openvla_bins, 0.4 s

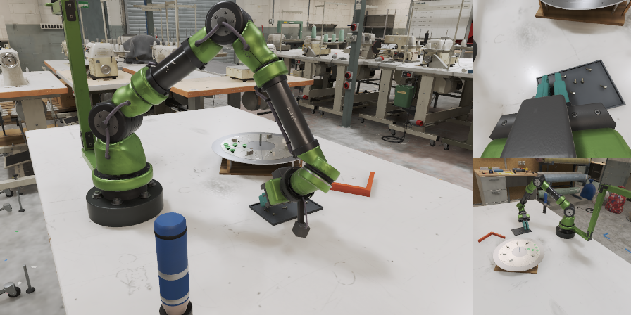R 74 99 806, -33 32 89, 91 -14 39, 13. Camera 401, 1 -94 -35

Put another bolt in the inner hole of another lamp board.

128 130 129 128 128 128 36
